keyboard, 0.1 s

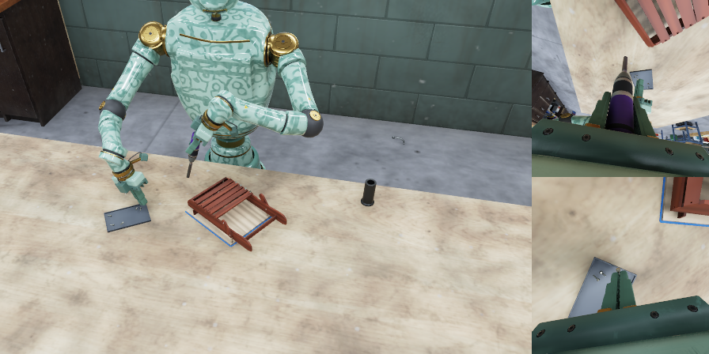R -431 1157 1241, 30 95 -4, 84 -28 -47, 2. L -251 972 1306, -58 81 8, -14 0 -99, 32. Base. Camera 1214, 0 65 76, 100 0 0

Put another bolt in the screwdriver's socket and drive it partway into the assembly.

R> r3 w7 i3 e7 l5 x2 L> a22 f1 s3 j3 x31
